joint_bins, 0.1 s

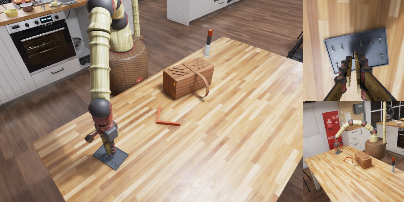R joints 42 45 26 63 0 45 -137, 566 -475 805, 0 0 -100, -100 -9 0, 6. Torso joints 225. Base. Camera 1090 -685 1587, -55 49 -67, 68 73 -2

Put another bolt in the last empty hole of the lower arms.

124 121 132 136 128 124 159 0 128 128 128 128
